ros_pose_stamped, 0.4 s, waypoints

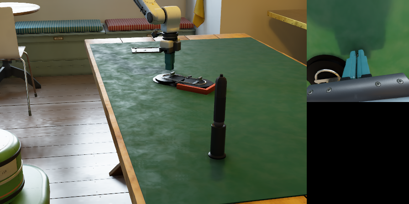R 783 11 27, 0 0 -100, 69 72 0, 6. Base. Camera 336 -1912 578, 18 92 -34, 98 -19 0
pose: {position: {x: 0.7828, y: 0.0112, z: 0.0271}, orientation: {x: 0.372, y: 0.928, z: 0.001, w: 0.001}}
gripper: {position: 0.0061}
base: {forward: 0.0000, left: 0.0000, turn_left: 0.000}

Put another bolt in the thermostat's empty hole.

pose: {position: {x: 0.7806, y: 0.0168, z: 0.0391}, orientation: {x: 0.187, y: 0.982, z: 0.001, w: 0.001}}
gripper: {position: 0.0064}
base: {forward: 0.0002, left: 0.0004, turn_left: 0.000}
